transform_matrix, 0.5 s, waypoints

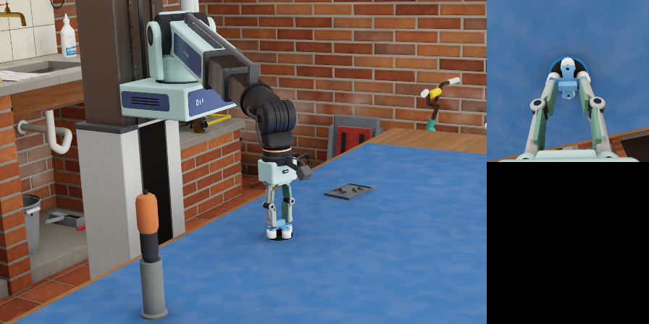R 561 -344 806, 0 0 -100, -31 -95 0, 33. Base. Camera 1461 -1806 1379, -54 80 -25, 83 55 -4
matrix: 0.950 -0.311 0.002 0.561 -0.311 -0.950 -0.003 -0.344 0.003 0.003 -1.000 0.806; gripper: 0.033
base: 0.000 0.000 0.000

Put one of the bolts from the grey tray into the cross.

matrix: 0.950 -0.311 -0.005 0.561 -0.311 -0.950 -0.009 -0.344 -0.002 0.010 -1.000 0.844
